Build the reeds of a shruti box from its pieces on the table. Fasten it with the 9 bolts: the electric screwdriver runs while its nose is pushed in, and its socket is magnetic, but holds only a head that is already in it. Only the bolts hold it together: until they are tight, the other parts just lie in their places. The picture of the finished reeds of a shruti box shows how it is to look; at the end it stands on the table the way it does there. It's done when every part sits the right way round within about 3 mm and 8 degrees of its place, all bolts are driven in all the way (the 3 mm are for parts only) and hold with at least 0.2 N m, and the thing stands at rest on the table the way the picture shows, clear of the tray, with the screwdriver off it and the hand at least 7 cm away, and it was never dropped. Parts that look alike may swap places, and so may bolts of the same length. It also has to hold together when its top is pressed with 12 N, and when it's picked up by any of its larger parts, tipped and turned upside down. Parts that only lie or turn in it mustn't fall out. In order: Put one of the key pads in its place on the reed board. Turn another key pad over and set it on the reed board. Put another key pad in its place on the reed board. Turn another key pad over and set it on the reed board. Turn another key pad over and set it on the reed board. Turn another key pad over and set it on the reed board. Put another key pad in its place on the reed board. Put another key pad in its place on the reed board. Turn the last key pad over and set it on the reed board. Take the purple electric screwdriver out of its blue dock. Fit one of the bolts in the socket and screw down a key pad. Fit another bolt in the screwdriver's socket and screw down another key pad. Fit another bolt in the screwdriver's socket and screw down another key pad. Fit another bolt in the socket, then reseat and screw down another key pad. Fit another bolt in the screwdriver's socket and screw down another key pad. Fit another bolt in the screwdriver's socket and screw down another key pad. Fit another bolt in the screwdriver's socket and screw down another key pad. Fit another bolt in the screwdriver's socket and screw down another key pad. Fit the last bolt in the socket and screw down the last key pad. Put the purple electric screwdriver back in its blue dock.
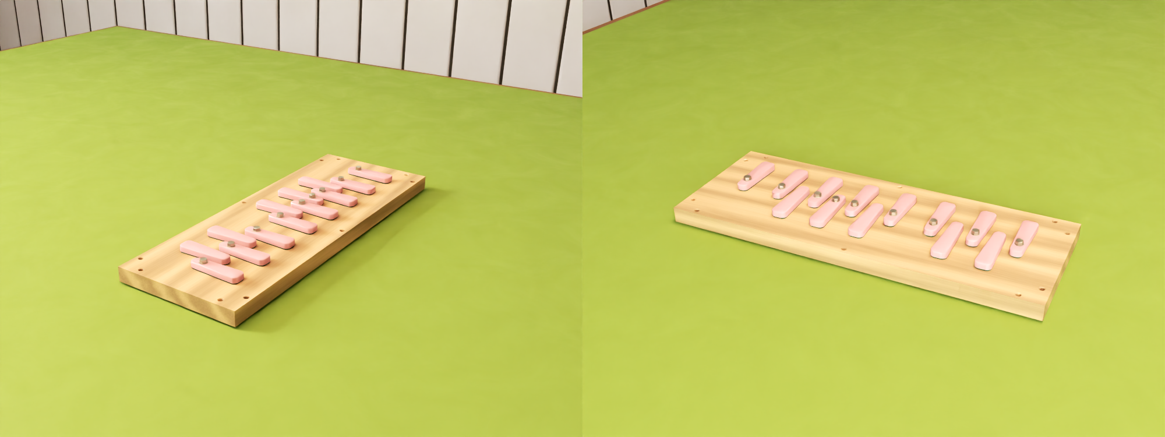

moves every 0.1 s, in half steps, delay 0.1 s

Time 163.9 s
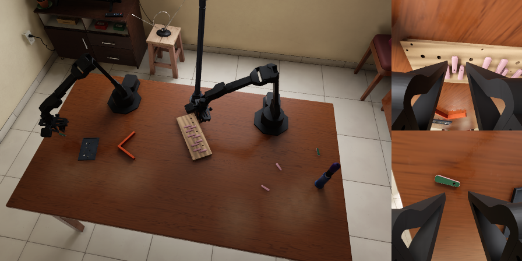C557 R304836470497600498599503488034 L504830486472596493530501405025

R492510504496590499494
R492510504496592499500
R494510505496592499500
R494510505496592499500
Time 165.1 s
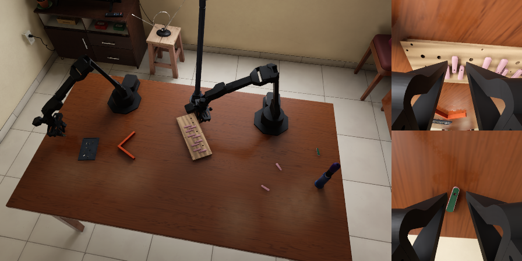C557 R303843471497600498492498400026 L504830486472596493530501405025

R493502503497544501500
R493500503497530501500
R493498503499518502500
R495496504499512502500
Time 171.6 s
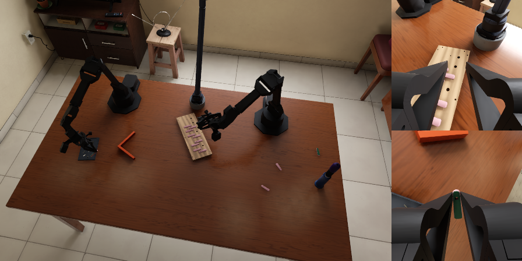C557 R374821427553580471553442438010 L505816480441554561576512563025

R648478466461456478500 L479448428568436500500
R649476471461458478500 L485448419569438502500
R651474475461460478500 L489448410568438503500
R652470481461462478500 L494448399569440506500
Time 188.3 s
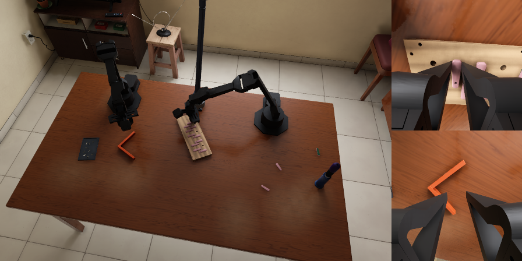C557 R408813462501600496593501537027 L495842493496600501530502405011

L495496497
L495496497
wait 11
L495496497501498503515
L495496497501498503512
hold
hold
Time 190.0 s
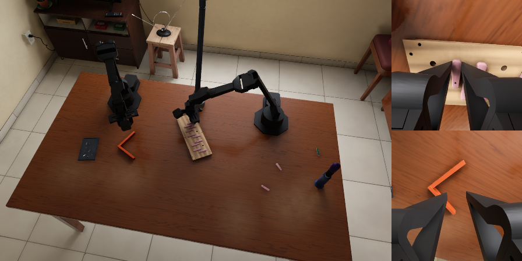C557 R408813462501600496593501537027 L495842493496600501530502405011

hold
hold
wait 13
L496484492
L489458495498498506500
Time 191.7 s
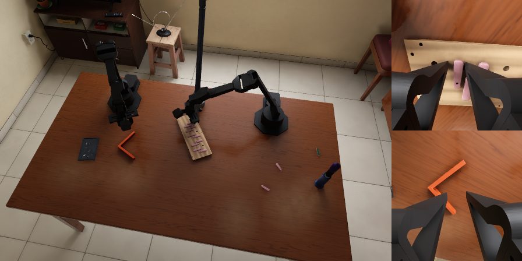C557 R408812462501600496593501537027 L495843493496600502530503405023

L485426494499496509500
L483392486499488512500
L486372471501476513500
L498390440502452511500
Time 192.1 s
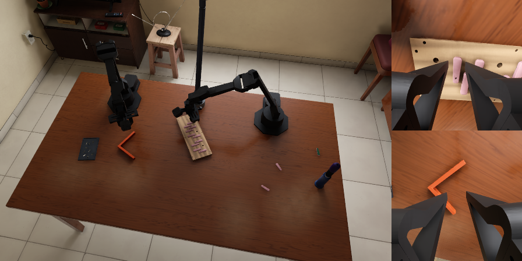C557 R408812462501600496593501537027 L495835492497600501534502406023

L507420412503428507504
L509446395503412507500
L508456389503408509500
L507458391502408511500
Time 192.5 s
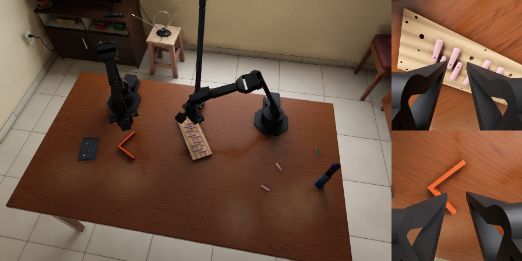C557 R408812462501600496593501537027 L497830479497600501571503429027

L512462394500408510500
L518464396500408510500
L524466398500408510500
L529466398502408508503
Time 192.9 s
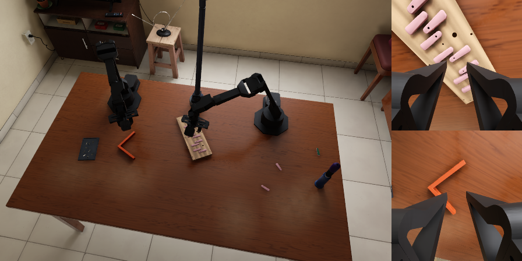C557 R408812462501600496593501537027 L501830463496600500596504474027

L532468401502408508500
L535468403502408508500
L539470405502408508497
L542468407500408507500
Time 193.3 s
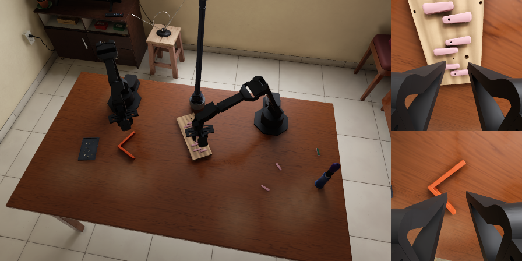C557 R408812462501600496593501537027 L507830448496600500597504526029

L545468407499408509500
L549468408499408509500
L552468407499408509500
L556466408499408509500
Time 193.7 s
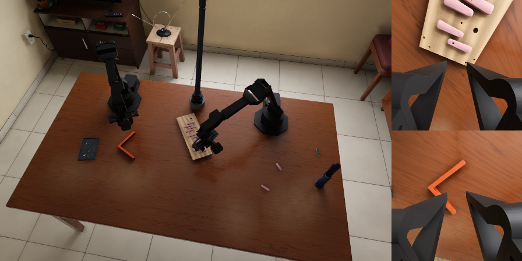C557 R408812462501600496593501537027 L514830434496600499571503571027

L561464408499408509500
L563464412499408509504
L565466416499408509500
L566468422497408508500
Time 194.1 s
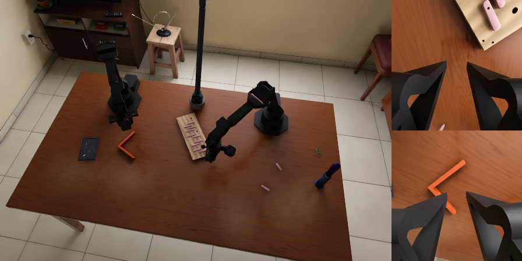C557 R408812462501600496593501537027 L525830421496600498526503597031

L567470424497408508500
L570470427497408508500
L574470427497408508500
L579470428497408508500
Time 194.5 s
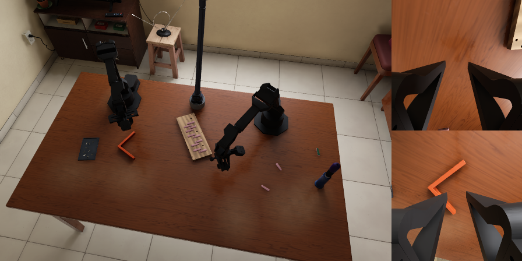C557 R408812462501600496593501537027 L536830410497600498474501597031

L582470430497408508500
L583468433497408508500
L585466437495408507500
L584466441495408507500
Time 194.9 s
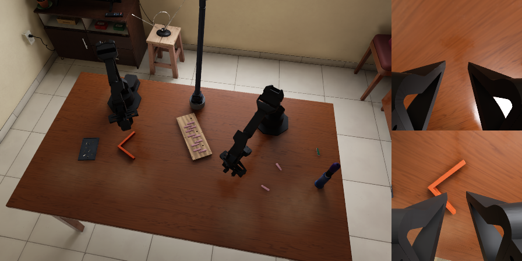C557 R408812462501600496593501537027 L549830400497600497429500571031

L586468445495408507500
L588468449495408507500
L590468450495408507500
L591468456495408507500
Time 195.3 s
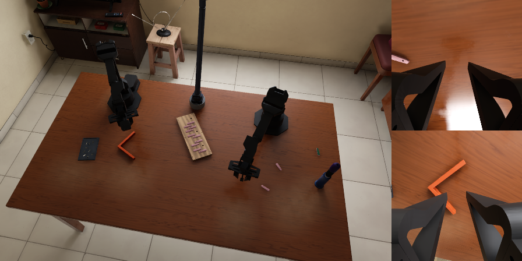C557 R408812462501600496593501537027 L563830392498600497403498526031

L592470459494408505504
L594470463494408505500
L595468464494408505500
L596470466494410505500
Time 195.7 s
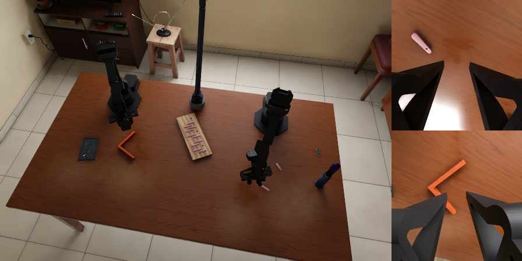C557 R408812462501600496593501537027 L577830387498600497404498474035

L594470470494414505500
L582472476494424505500
L567472480492438504503
L548472487493454503500
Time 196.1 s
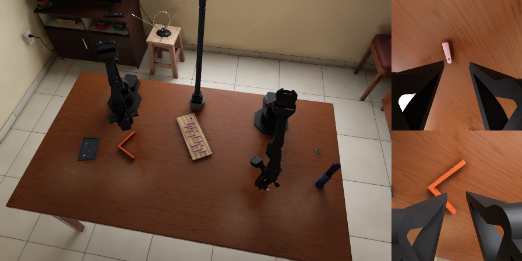C557 R408812462501600495593501537027 L591831383499600497424497435035

L532470488493468503500
L521470490493480503500
L516470491492486502503
L510470492492492502503
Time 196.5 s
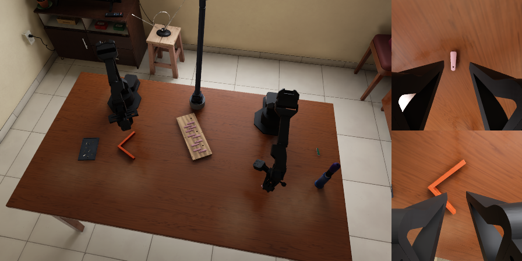C557 R408812462501600495593501537027 L595831383499600497434497425038

L506470492492494502495
hold
hold
hold
hold
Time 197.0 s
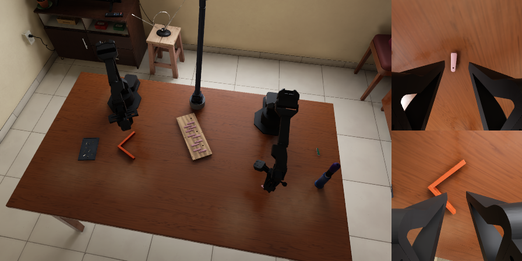C557 R408812462501600495593501537027 L595831383499600497436497423033

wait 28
L503476492495500504500
L503490492502500508500
L505508493511502515496
L503530495526500530500
L504542498534500543495
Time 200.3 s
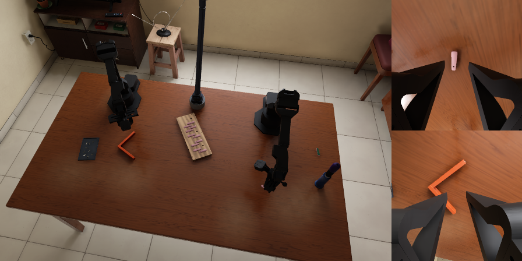C557 R408812462501600495593501537027 L595832383494600502435497424029

L502540497534498550500
L502528494528498548500
L498514492518498541500
L497502491510500531500
